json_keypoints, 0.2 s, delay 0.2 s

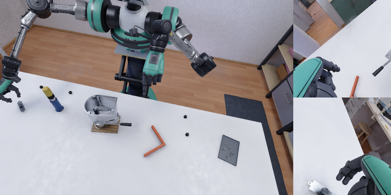R 553 -577 87, -1 0 -100, 80 -60 -1, 30, tips 15 24 125, 24 69 126, 6 69 126, -10 40 66, -22 39 59. L 474 177 353, 0 0 -100, -100 0 0, 72, tips 15 12 123, 15 -106 124, 6 -44 74, -10 -40 66, -21 -39 60. Base. Camera 925 245 851, -60 -9 -80, -22 97 5
{"right": {"points": [553.3, -576.9, 207.1, 532.7, -561.6, 87.3, 572.4, -591.5, 86.9], "thumb": [14.7, 24.4, 124.6], "index": [24.0, 69.0, 125.6], "middle": [6.1, 69.2, 125.5], "ring": [-9.7, 40.5, 65.9], "little": [-21.6, 39.4, 59.1]}, "left": {"points": [473.8, 176.8, 473.3, 428.0, 176.7, 353.2, 520.1, 176.7, 353.4], "thumb": [15.1, 12.3, 123.0], "index": [15.4, -105.6, 123.8], "middle": [6.3, -44.0, 74.1], "ring": [-9.7, -40.0, 66.1], "little": [-21.5, -39.1, 59.7]}, "base": [0.0, 0.0, 0.000]}

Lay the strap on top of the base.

{"right": {"points": [553.7, -579.3, 186.8, 534.1, -564.1, 66.8, 573.5, -594.2, 66.8], "thumb": [14.8, 24.4, 124.6], "index": [24.1, 69.2, 125.9], "middle": [6.0, 68.9, 125.7], "little": [-21.4, 39.4, 59.2]}, "left": {"points": [473.3, 177.1, 473.5, 427.7, 176.8, 353.4, 519.4, 176.8, 353.6], "thumb": [15.0, 12.0, 123.1], "index": [15.6, -105.7, 124.2], "middle": [6.3, -44.0, 73.9], "ring": [-9.8, -40.0, 65.9], "little": [-21.3, -39.1, 59.6]}}
